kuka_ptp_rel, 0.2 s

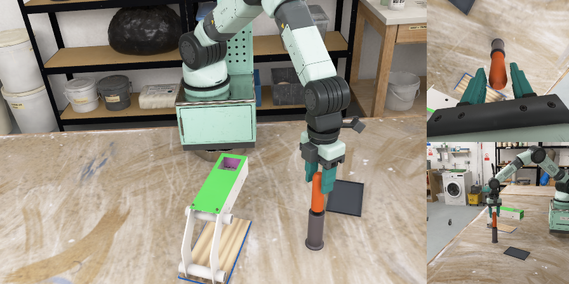R joints -42 47 -17 84 15 51 79, 480 258 967, 0 0 -100, 85 52 0, 43. Camera 1247 88 1579, -84 -8 -54, -4 100 -8

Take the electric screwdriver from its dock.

PTP_REL {A1 0.20, A2 1.46, A3 0.40, A4 0.44, A5 0.42, A6 -1.90, A7 -0.28}
